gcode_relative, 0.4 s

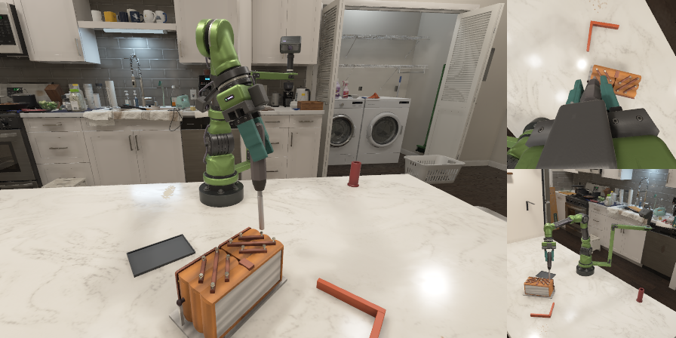R 363 -233 295, 41 11 -91, 34 -94 4, 33. Camera 634 -599 417, -59 74 -33, 78 62 0

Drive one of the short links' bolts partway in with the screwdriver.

G91 G1 X-0.4 Y-0.4 Z-3.7 A-0.1 B-0.1 C-0.5 S23.0
